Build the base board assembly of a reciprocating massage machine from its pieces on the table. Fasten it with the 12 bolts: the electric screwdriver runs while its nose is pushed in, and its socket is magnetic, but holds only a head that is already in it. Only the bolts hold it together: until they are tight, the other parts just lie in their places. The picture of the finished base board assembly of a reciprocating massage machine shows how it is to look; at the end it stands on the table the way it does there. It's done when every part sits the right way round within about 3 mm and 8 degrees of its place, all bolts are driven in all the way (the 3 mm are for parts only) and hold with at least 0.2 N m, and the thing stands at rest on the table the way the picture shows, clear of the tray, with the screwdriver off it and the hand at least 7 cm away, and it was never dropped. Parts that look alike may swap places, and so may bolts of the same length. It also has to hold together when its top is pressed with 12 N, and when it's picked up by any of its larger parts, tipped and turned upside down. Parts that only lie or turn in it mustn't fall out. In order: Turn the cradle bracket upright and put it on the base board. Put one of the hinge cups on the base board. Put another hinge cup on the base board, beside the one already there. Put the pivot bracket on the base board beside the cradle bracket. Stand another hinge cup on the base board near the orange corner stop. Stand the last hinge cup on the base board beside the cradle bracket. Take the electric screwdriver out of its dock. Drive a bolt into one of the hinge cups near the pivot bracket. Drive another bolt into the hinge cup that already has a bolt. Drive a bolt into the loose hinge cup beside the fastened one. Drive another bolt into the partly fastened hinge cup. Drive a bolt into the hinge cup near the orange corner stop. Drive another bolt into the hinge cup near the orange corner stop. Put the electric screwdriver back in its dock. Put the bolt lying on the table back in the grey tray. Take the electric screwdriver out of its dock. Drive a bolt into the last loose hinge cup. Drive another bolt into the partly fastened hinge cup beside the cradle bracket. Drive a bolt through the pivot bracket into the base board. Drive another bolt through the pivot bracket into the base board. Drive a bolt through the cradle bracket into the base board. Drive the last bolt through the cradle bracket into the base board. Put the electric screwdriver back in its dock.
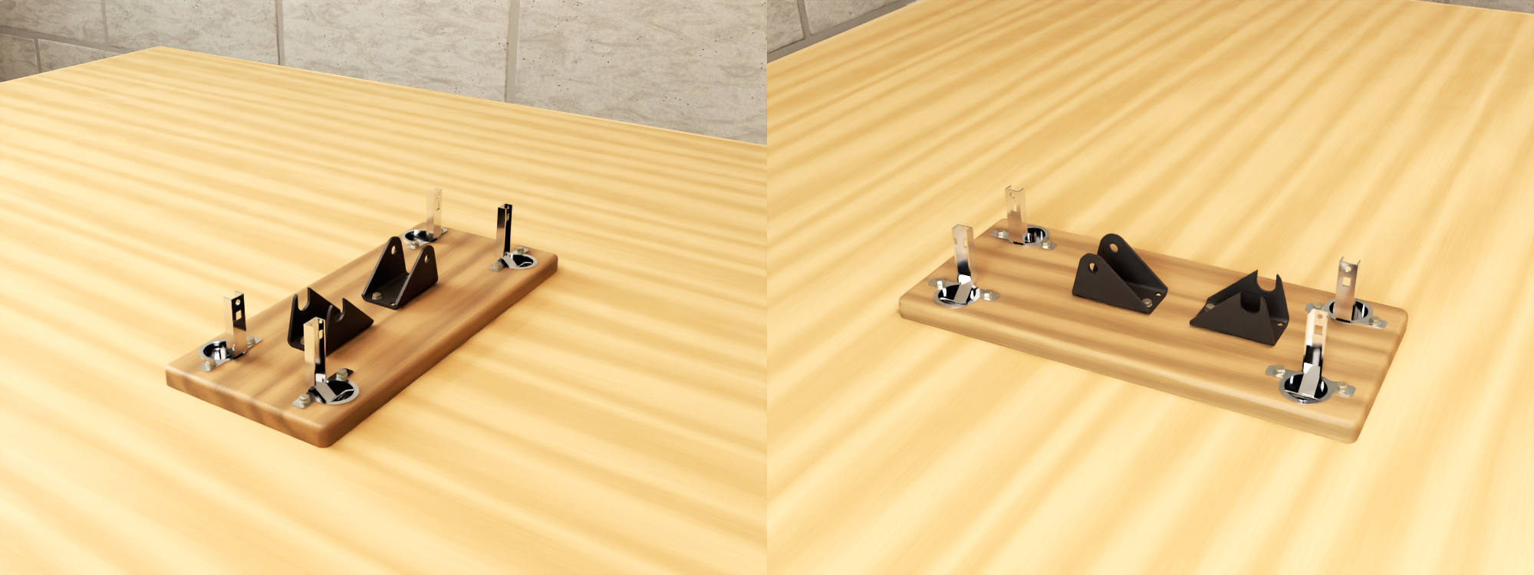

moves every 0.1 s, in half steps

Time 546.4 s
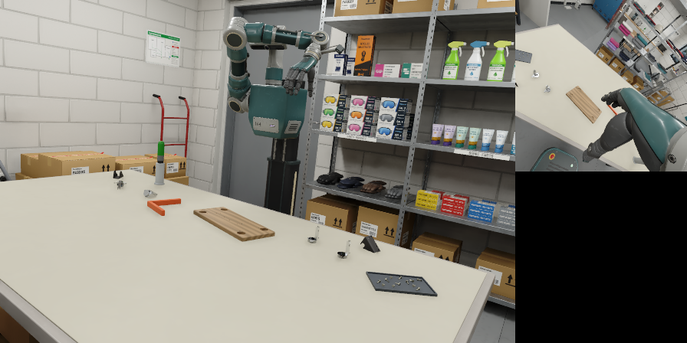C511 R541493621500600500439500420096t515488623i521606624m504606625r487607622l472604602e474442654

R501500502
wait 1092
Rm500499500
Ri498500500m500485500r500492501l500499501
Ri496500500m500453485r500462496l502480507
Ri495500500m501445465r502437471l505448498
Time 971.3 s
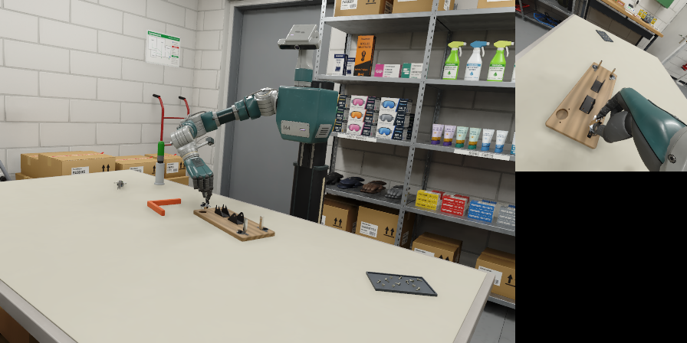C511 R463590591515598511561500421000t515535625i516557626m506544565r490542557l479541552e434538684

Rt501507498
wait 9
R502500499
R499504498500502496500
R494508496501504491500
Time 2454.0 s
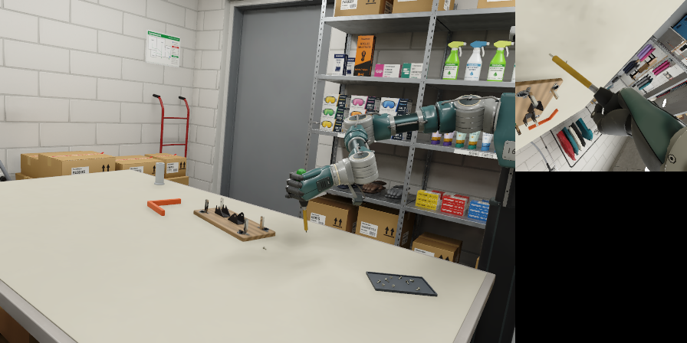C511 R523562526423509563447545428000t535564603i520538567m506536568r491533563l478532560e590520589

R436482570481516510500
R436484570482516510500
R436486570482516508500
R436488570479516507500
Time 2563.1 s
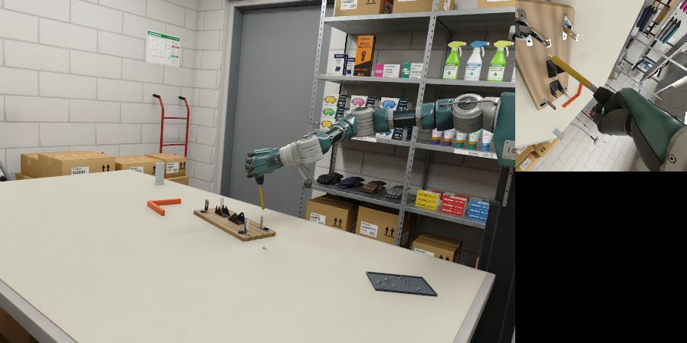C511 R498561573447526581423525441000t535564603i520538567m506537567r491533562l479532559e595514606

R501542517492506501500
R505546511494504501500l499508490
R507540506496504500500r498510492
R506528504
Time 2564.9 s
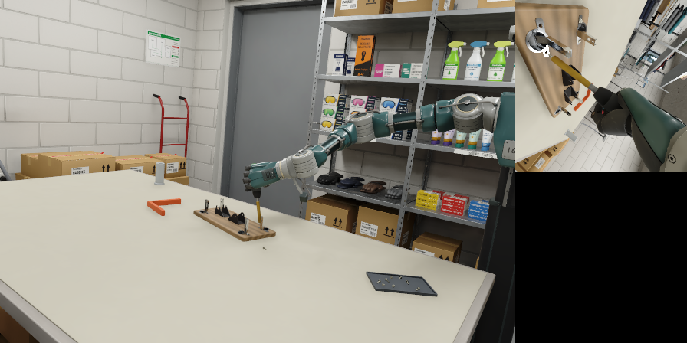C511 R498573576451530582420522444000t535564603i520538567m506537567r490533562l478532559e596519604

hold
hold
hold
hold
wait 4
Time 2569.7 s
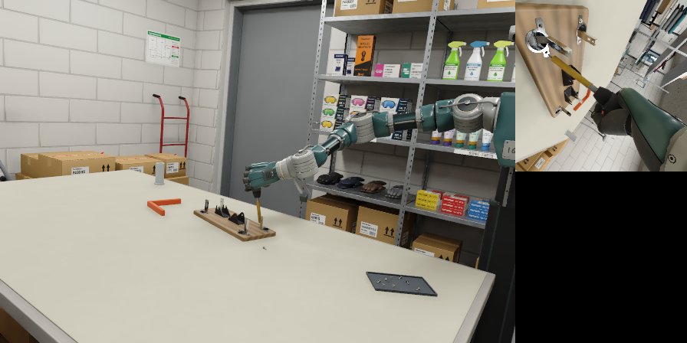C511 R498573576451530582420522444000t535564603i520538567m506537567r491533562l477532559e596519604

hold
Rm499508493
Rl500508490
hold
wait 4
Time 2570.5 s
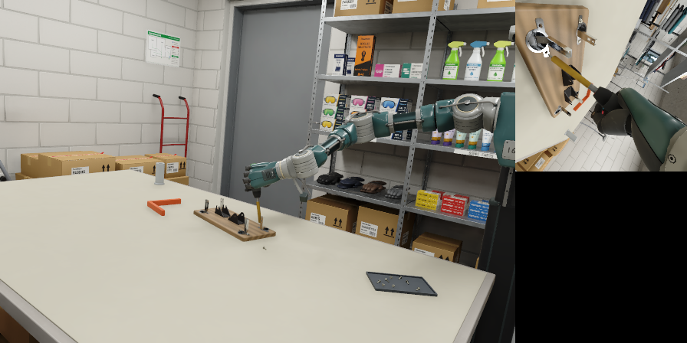C511 R498573576451530582420522444000t535564603i520538567m505537567r491533562l478532559e596519604

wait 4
Rl500508489
hold
hold
hold
Rm500508493
hold
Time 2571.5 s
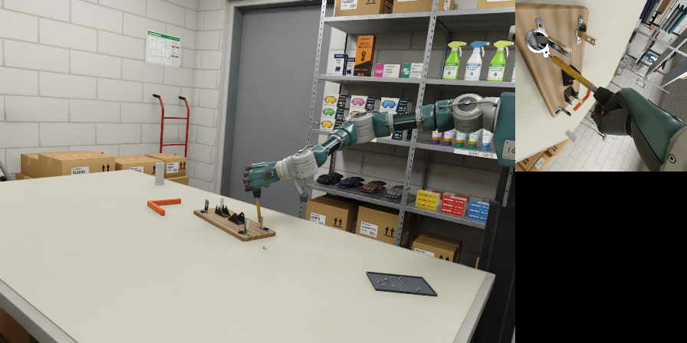C511 R498573576451530582420522444000t535564603i520538567m505537567r491533562l478532559e596519604

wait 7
Ri500509489
Rm500508494
hold
hold
hold
hold
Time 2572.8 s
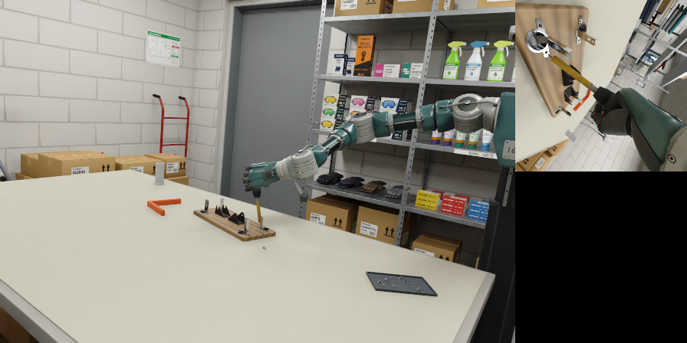C511 R498573576451530582420522444000t535564603i520538567m506537567r491533562l478532559e596519604

Rl501508490
hold
hold
Rl500508490
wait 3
R503498501m499507493
R503502501498500501500
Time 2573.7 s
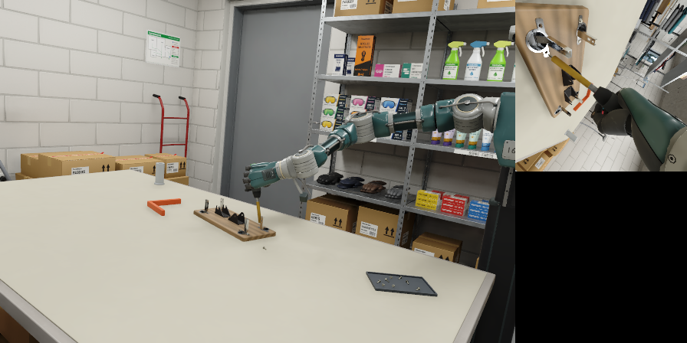C511 R498573576451530582420522444000t535564603i520538567m506537567r491533562l478532559e596519604

R503506501
R504506500
R503502501i501508489
R503500501
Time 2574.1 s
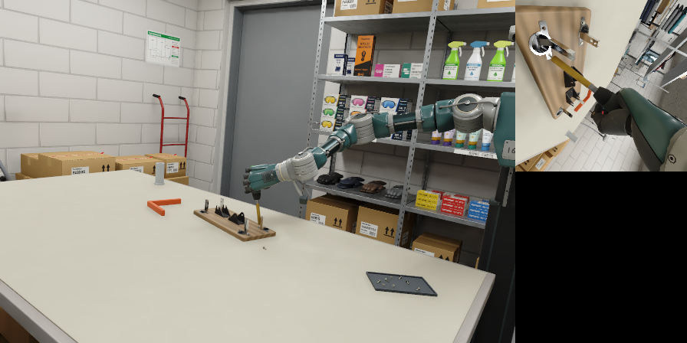C511 R498575576451530581420522444000t535564603i520538567m505537567r491533562l478532559e596520604

hold
R503498501l499508490e496498495
R501498502499500503500
R502494499
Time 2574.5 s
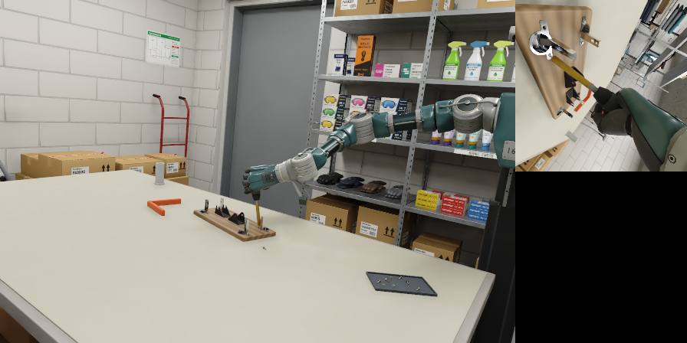C511 R497575577450530581420521444000t535564603i520538567m505537567r491533562l478532559e595519603

R506494499501500502500
R508494499502500504500m500508494
R510496498502500506500
R507494497l500508490
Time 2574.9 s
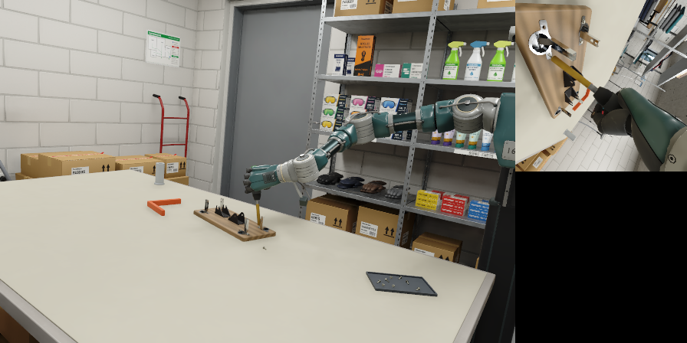C511 R498575576449527582420519444000t535564603i520538567m505537567r491533562l478532559e595519604

R507494497502500504500
R507494497502500504500
R509496496502500504500
R507494497502500506500
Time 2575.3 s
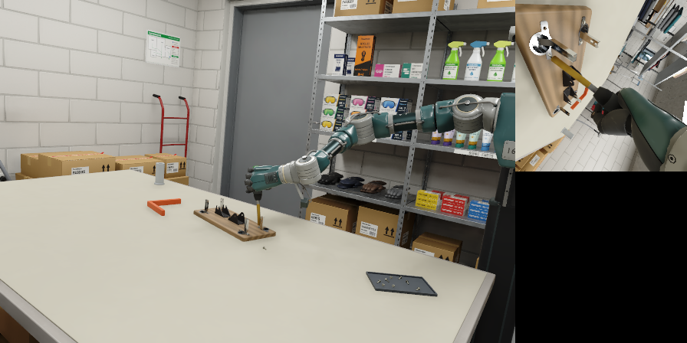C511 R499574575449525582419518444000t535564603i520538567m505537567r491533562l478532559e595520603

R507494497
R508494499502500504500
R508494499502500504500i501509490
R507496497502500504500
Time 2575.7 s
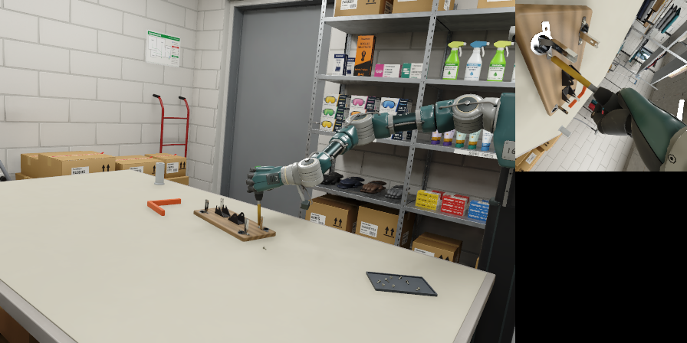C511 R500573575448521583419517444000t535564603i520538567m505537567r491533562l478532559e596520604

R507496497502500504500
R509496496502500504500
R509494496502502504500
R507494497502502504500
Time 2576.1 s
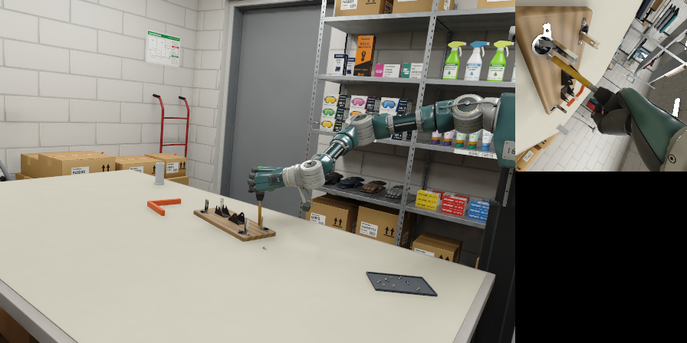C511 R502573574448518583418515445000t535564603i520538567m505537567r491533562l478532559e596521603

R507496497502500506500m500507493
R507496497
R508496499502500504500
R508494499502500506500l501508490
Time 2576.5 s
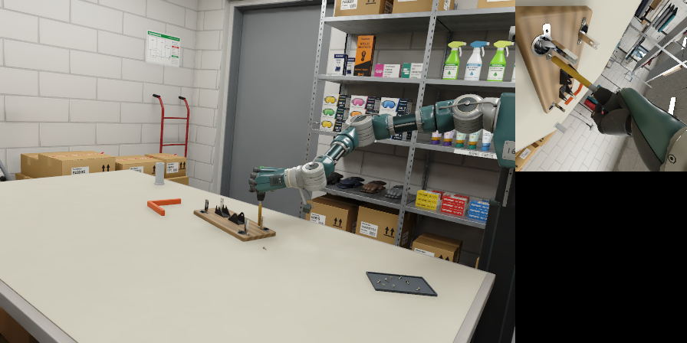C511 R502572574447516583418514445000t535564603i520538567m506537567r491533562l478532559e596521603

R509496496
R509496496502500504500i500509489
R509496496502500506500l500508490
R508496499
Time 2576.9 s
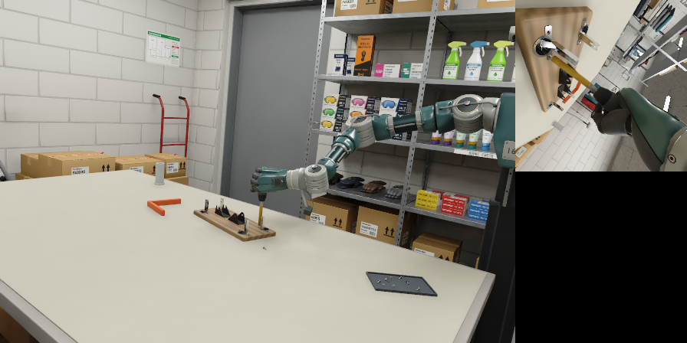C511 R504572573446512584417512445000t535564603i520538567m506537567r491533562l478532559e596522603

R508496499502500504500
R506494499502500504500
R506496498501500502500
hold
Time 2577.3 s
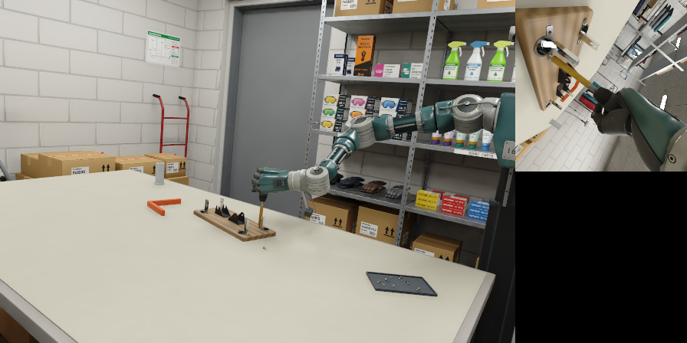C511 R505571572446509584417511445000t535564603i520538567m506537567r491533562l478532559e596523602

R504496500
hold
hold
Rm499508494
hold
hold
Rr498510492l499508491
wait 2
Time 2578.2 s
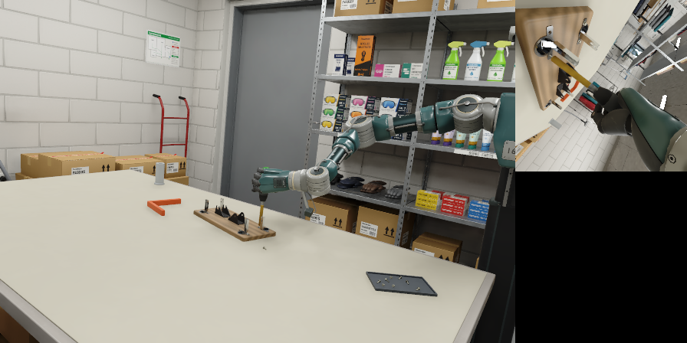C511 R505571572446509584417511445000t535564603i520538567m505537567r490534562l477532560e596523603

Rl500508490
Ri501508489
hold
Rr499510492
Rm500507493
hold
hold
hold
hold
hold
Rl500508489
hold
hold
hold
hold
hold
hold
hold
hold
Rr499510492
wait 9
Rm500508494
hold
hold
hold
hold
hold
Ri501509490
Rl501508490
hold
hold
hold
hold
Rm500507493l500508490
hold
hold
hold
R502498499
hold
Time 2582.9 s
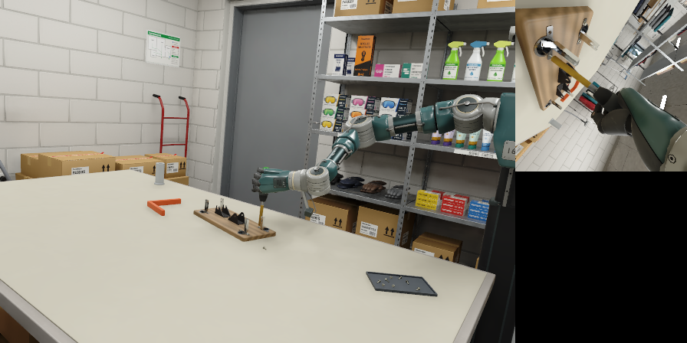C511 R505571572446509584417511445000t535564603i520538567m506537567r491534562l478532559e596523602

R502500499i500509489l499508490
R503502501
R504502500m499508493
R504504500501500502500
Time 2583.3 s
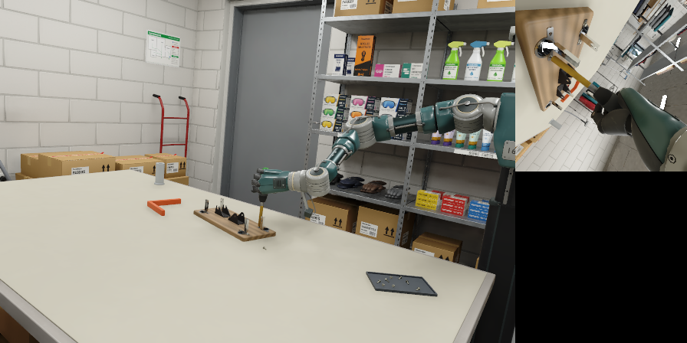C511 R505572572446509584417511445000t535564603i520538567m506537567r491534562l478532559e596523602

R504506498503500501500
R504506498
R504508498
R504508498503500501500
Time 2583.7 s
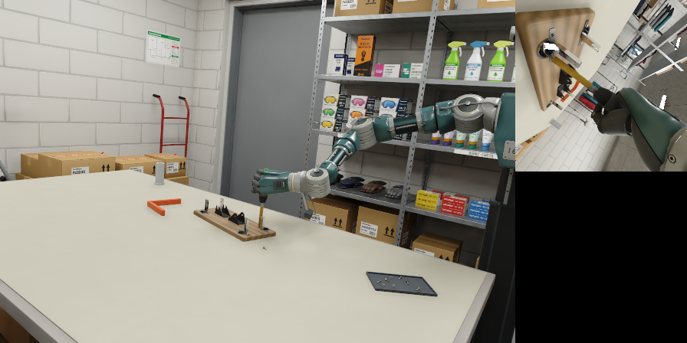C511 R505572572446509584417511446000t535564603i520538567m505537567r491534562l478532559e596524602

hold
hold
Rl500508490
Rr498510491
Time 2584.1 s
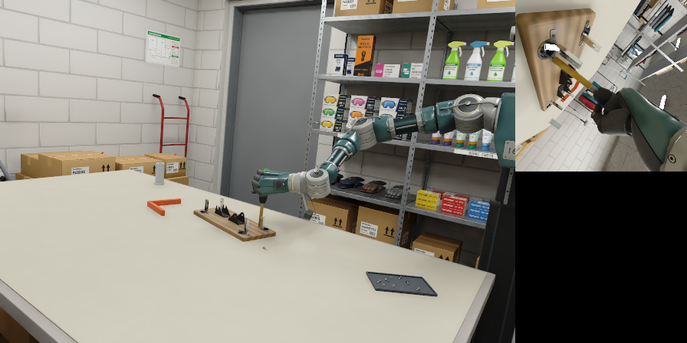C511 R505573572446508584417511446000t535564603i520538567m505537567r491534562l478532559e596524601

R504506500
hold
R504506498i501509489
hold
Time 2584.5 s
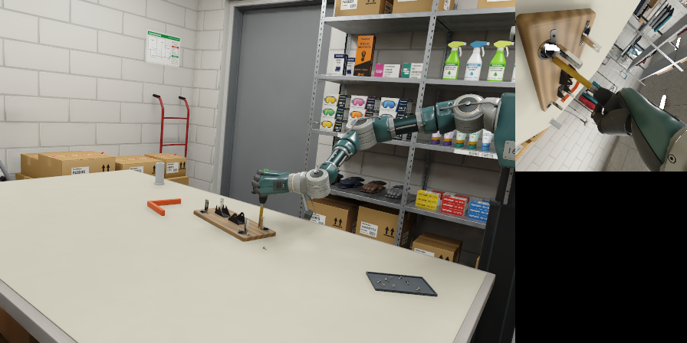C511 R505573572446508584417511446000t535564603i520538567m505537567r490533562l478532559e596524601

R504506498m500508494r499510492
Rl501508489
hold
hold
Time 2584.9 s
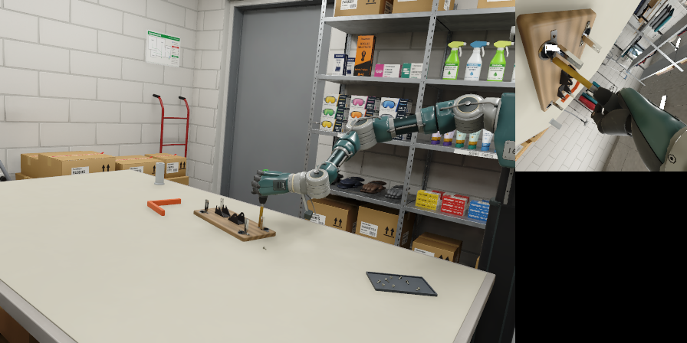C511 R505573572446508584417511446000t535564603i520538567m505537567r490533562l478532559e596524601

hold
hold
hold
hold
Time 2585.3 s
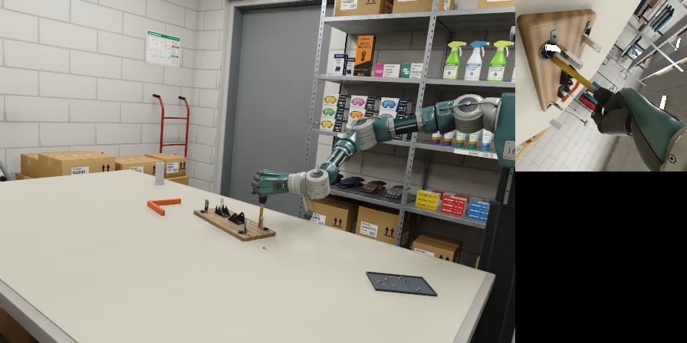C511 R505573572446508584417511446000t535564603i520538567m505537567r490533562l478532559e596524601

hold
Rl500508490
hold
hold
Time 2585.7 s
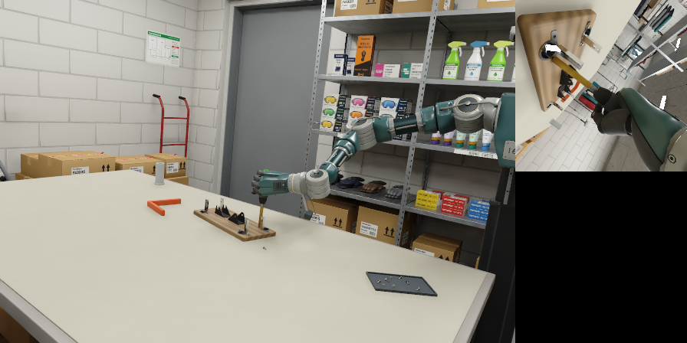C511 R505573572446508584417511446000t535564603i520538567m505537567r490533562l478532559e596524601

hold
Ri501509490
hold
hold
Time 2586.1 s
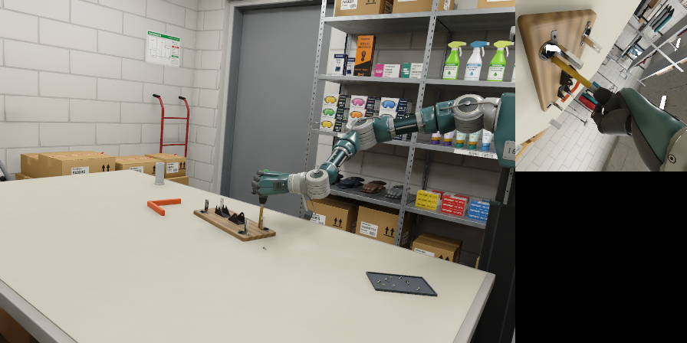C511 R505573572446508584417511446000t535564603i520538567m505537567r490533562l478532559e596524601

Rm500507493r499510492
hold
hold
hold
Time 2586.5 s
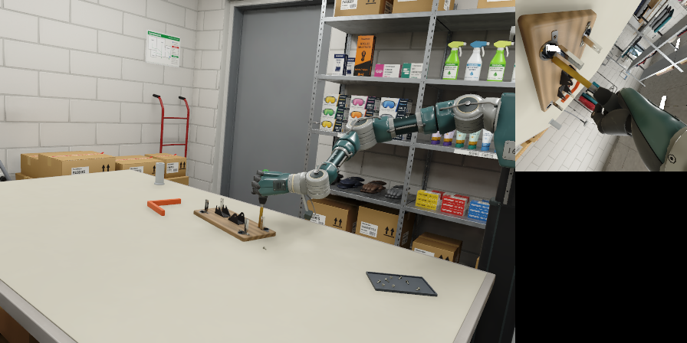C511 R505573572446508584417511445000t535564603i520538567m506537567r491534562l478532559e596524601

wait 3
Rl499508489
hold
Ri501508489
hold
hold
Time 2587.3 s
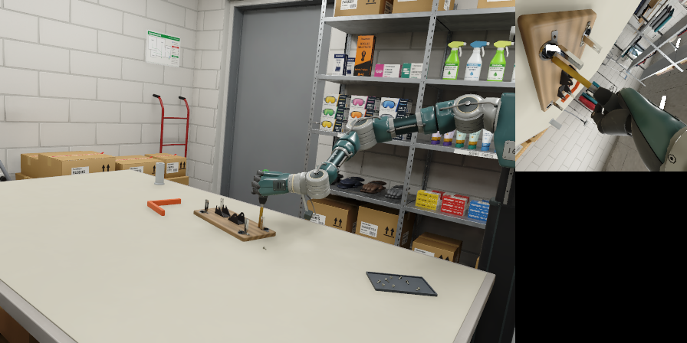C511 R505573572446508584417511446000t535564603i520538567m505537567r491533562l478532559e596524601

hold
Rl500508490
hold
hold
hold
hold
Rm499508494
hold
hold
hold
Rl501508489
hold
hold
hold
hold
Ri500509489m500508493
hold
hold
hold
Rl500508490
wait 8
R504506500
Ri501509490
Rl499508490
hold
hold
R504506498
hold
Rl500508490
R503506501
R503508501
hold
R504506498
R504506498
hold
hold
hold
Rl501508489
hold
hold
hold
hold
Rm500508493
hold
hold
hold
Rl500508490
hold
hold
hold
hold
hold
hold
hold
Rr498510492
hold
hold
hold
Ri501509489
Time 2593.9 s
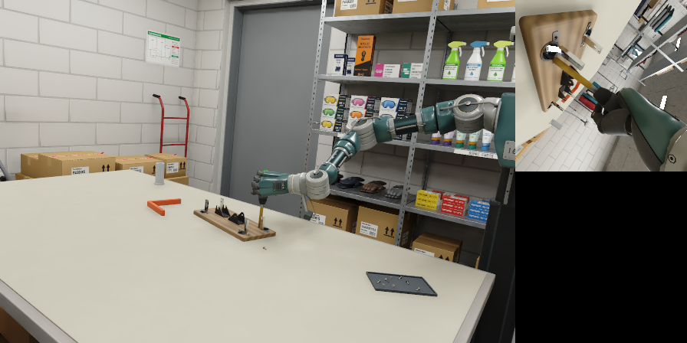C511 R505574572446508584417511446000t535564603i520538567m506537567r490533562l478532559e596525601

Rl499508490
Rr499510492
hold
Rl500508490
hold
Rm500508494
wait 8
Rm499507493
hold
Rl501508489
hold
hold
hold
hold
hold
hold
Rm500508494
Rl500508490
Rr499510492
hold
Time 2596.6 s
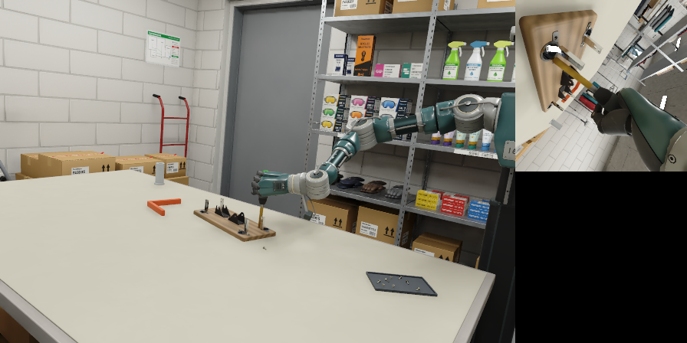C511 R505574572446508584417511446000t535564603i520538567m505537567r491533562l478532559e596525601

hold
hold
hold
hold
hold
R504506500
hold
Ri500509490
hold
hold
hold
hold
hold
Rm500507493l499508490
hold
hold
Rl500508490
hold
Ri501509489
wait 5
R504508500
hold
hold
hold
Rm499508494l501508490
R504508500
hold
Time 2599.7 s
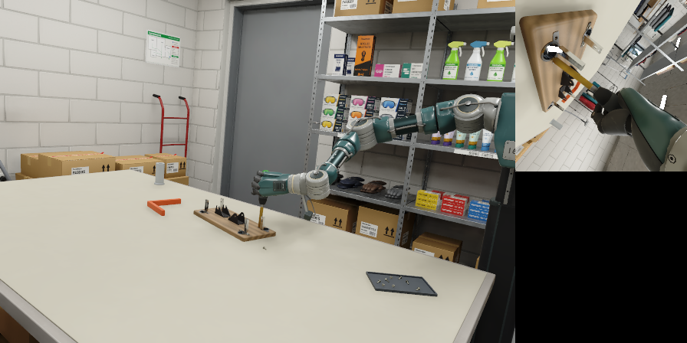C511 R505574572446509584417510446000t535564603i520538567m505537567r491534562l478532559e596525601

hold
hold
hold
Rr499510491
hold
hold
Rm500508493
Rl500508489
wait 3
Rr498510492
hold
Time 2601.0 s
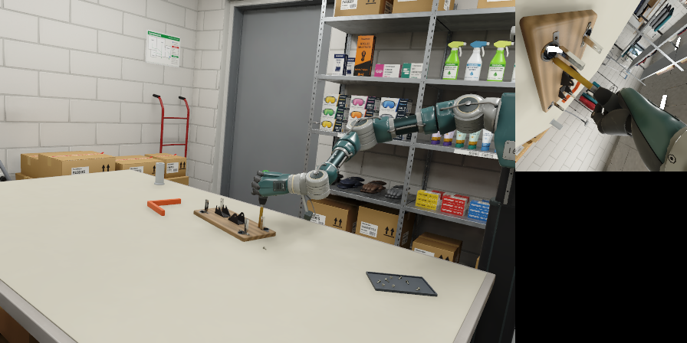C511 R505574572446509584417510446000t535564603i520538567m505537567r491533562l478532559e596525601

hold
Rl500508490
hold
Rr499510492
hold
hold
hold
Ri501509490
hold
hold
hold
Rl499508490
hold
hold
Rl500508490
hold
hold
Rm500508494
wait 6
Rl501508490
hold
hold
Rm500507493
hold
hold
Rl500508490
hold
Rr499510493
hold
hold
hold
Rr499510492
hold
hold
hold
R504506498
Rm499508494
hold
hold
R504506500i501508489
hold
Rr498510492l499508490
hold
hold
Rl500508490
hold
hold
hold
Rm500507493
hold
hold
Rr499510492
hold
hold
Ri500509490
hold
hold
Rl501508489
R504508498
hold
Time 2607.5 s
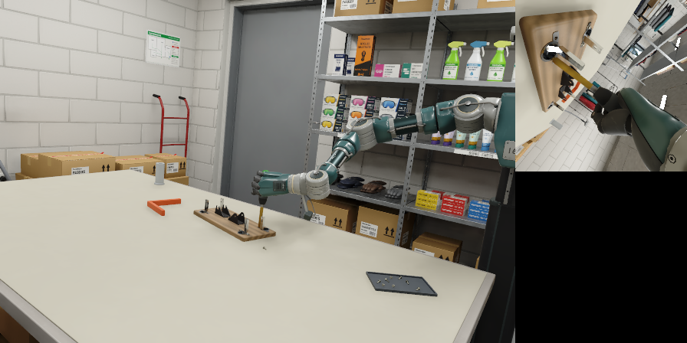C511 R505574572446509584417510446000t535564603i520538567m506537567r491533562l478532559e596525601

R504508500m500508494r499510491
hold
hold
hold
Rr499510492l500508490
hold
hold
hold
hold
Ri501509489
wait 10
Rm500507493r498510492
hold
hold
hold
hold
hold
Rl499508490
hold
Ri501509490m499508494
hold
Rl500508490
Rr499510492
hold
hold
hold
hold
hold
Rl501508490
hold
hold
hold
hold
Rm500507493
Rl500508490
hold
hold
hold
hold
hold
hold
Rm500508494
hold
hold
Rr499510493
hold
hold
hold
Rr499510492
hold
R504506498
hold
hold
hold
Rm500507493
hold
Rl499508490
hold
hold
Rl500508490
hold
Ri500509489
hold
Rm499508493
hold
hold
hold
hold
Rr498510491
Rm500508494
hold
Ri501509489
R504508500l501508490
Rr499510492
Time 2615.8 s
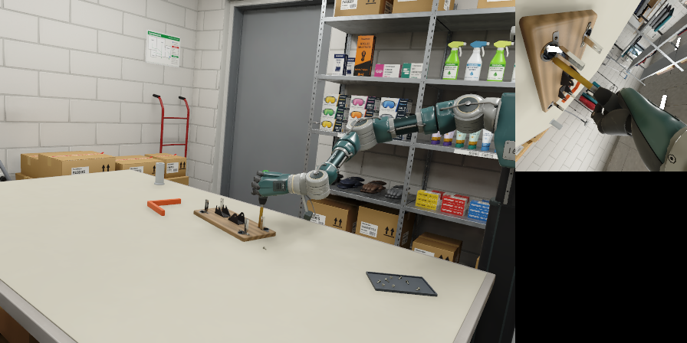C511 R505574572446509584417510446000t535564603i520538567m506537567r491533562l478532559e596525601

hold
hold
hold
hold
Rl500508490
hold
hold
hold
hold
hold
Rm500507493
hold
hold
hold
R506508498
hold
hold
hold
Ri501509490
hold
hold
hold
Rm499508494
Rl499508490
hold
hold
R504508500l500508490
hold
hold
Rm500508493
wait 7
Rl501508490
hold
hold
hold
hold
hold
Rr499510493
hold
hold
Rr499510492
hold
Rl500508490
hold
hold
Rm500508494
hold
hold
Ri501508489
hold
hold
Rm500507493
Rl499508490
hold
R504506498
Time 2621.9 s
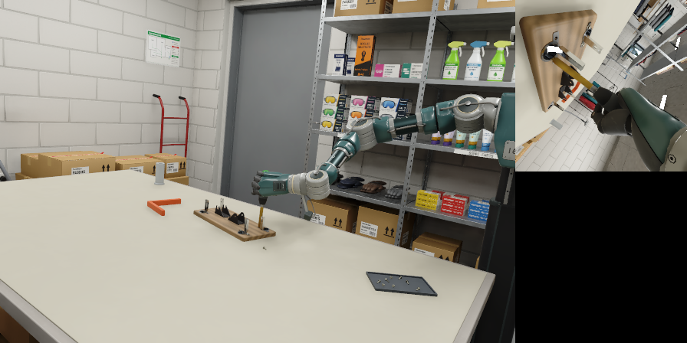C511 R505574572446509584417510446000t535564603i520538567m506537567r491534562l477532559e596525601

hold
hold
Rl500508490
Rr498510492
hold
hold
hold
hold
Ri500509490
Rl501508489
hold
hold
hold
hold
Rm499508494
Rr499510491
Rl500508490
hold
hold
Rr499510492
hold
hold
hold
hold
hold
Ri501509490m500508493
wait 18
Rm500508494
hold
hold
hold
hold
Rl499508490
hold
Rr498510493
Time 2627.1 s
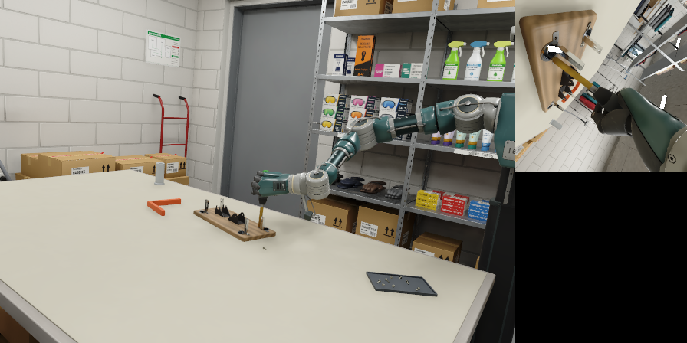C511 R505574572446509584417511446000t535564603i520538567m506537567r491533562l477532559e596525601

hold
Rl500508490
Rr499510492
hold
Ri501508489m500507493
hold
hold
hold
Rl501508490
R506506499
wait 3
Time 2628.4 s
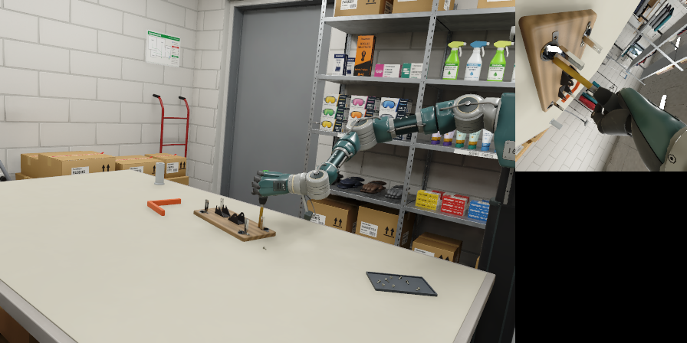C511 R505574572446508584417510446000t535564603i520538567m506537567r491534562l478532559e596525601

Rl500508490
R504508500m499508494
hold
hold
hold
Ri501509490
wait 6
Rm500507493
hold
Ri500509489r499510491
hold
hold
hold
hold
Rr499510492
hold
Rl499508490
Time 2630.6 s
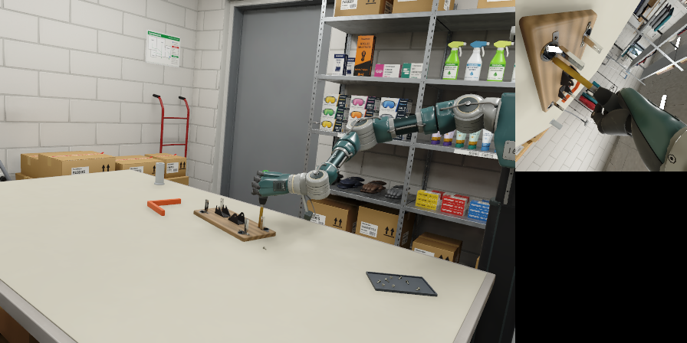C511 R505574572446509584417510446000t535564603i520538567m505537567r491533562l478532559e596525601

hold
hold
Rl500508490
hold
hold
Rm500508494
Ri501509490
hold
hold
hold
hold
hold
hold
Rr498510492l501508490
hold
hold
hold
hold
Rr499510492
hold
hold
hold
Rm499507493
Rl500508490
Ri501508489
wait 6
Rm500508494
hold
hold
hold
hold
Rl499508490
hold
hold
hold
hold
Rl500508490
hold
hold
hold
Ri500509490
hold
Rm500507493l501508489
R504506500
hold
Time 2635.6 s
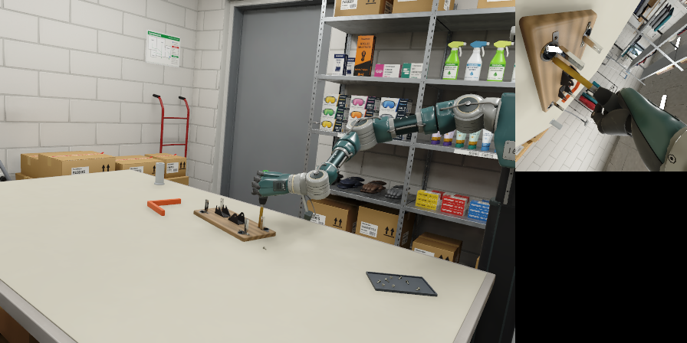C511 R505574572446509584417510446000t535564603i520538567m506537567r491533562l478532559e596525601

hold
hold
hold
Ri501509490
Rl500508490
hold
hold
Rm500508494
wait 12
Rm499508493
hold
hold
hold
hold
hold
hold
hold
hold
hold
Ri501508489
hold
hold
hold
hold
hold
hold
Rm500508494l499508491
hold
hold
hold
Rl500508490
hold
hold
Ri501509490
hold
hold
Rm500507493l501508490
Rr499510492
hold
hold
hold
hold
Ri500509489
hold
hold
hold
hold
Rl500508489
hold
hold
hold
hold
hold
hold
hold
hold
hold
Ri501509490
hold
Rm499508494
Rl499508490
hold
hold
Rl500508490
hold
R504504500
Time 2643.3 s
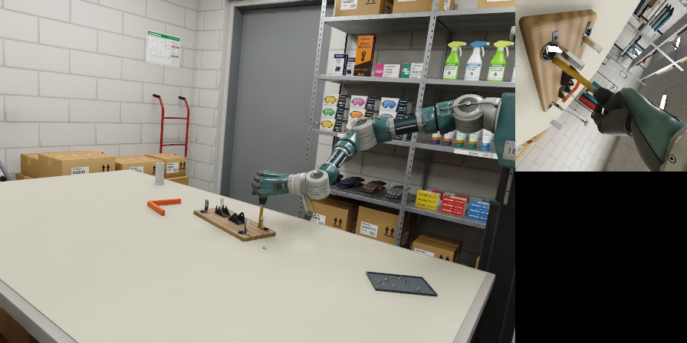C511 R505574572446509584417510446000t535564603i520538567m505537567r491534562l477532559e596525601

R506500498
R506496498m500508494
R504496498
hold
hold
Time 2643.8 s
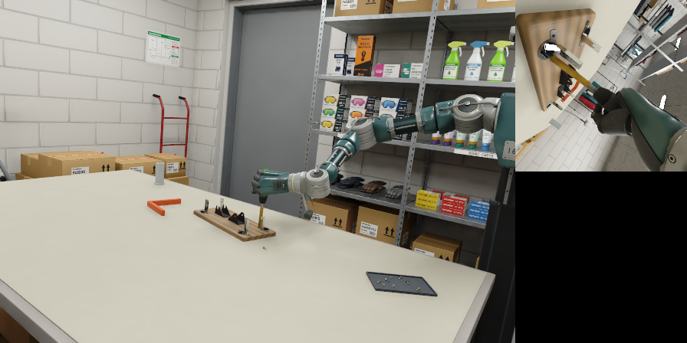C511 R505573572446508584417511446000t535564603i520538567m505537567r491534562l478532559e596524601

R504502500
R505504502m500507493
R505506502r498510492
R503508503i501508489l501508490
R503508501
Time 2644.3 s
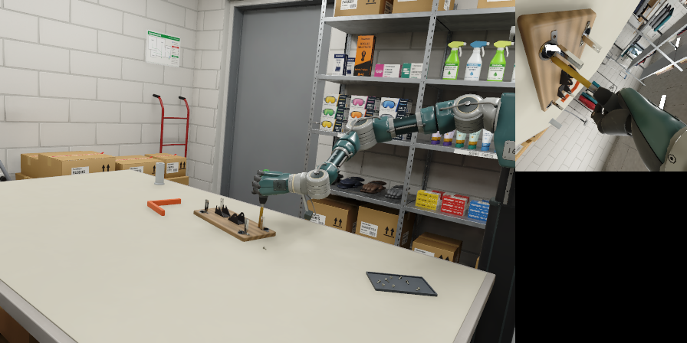C511 R505573572446508584417510446000t535564603i520538567m506537567r490533562l478532559e596524601

R504508500
hold
hold
R504508500r499510492
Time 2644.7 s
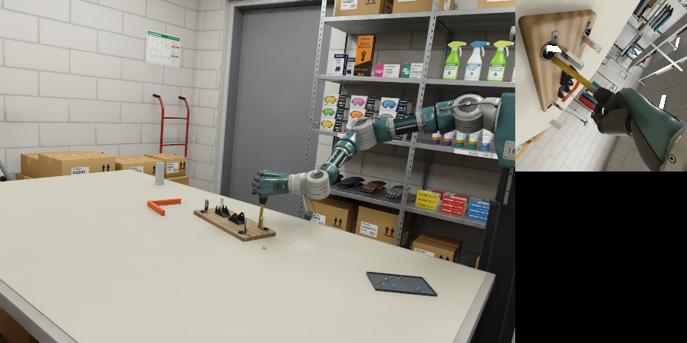C511 R505573572446508584417510446000t535564603i520538567m506537567r490534562l478532559e596525601

hold
hold
hold
hold
Rl500508489
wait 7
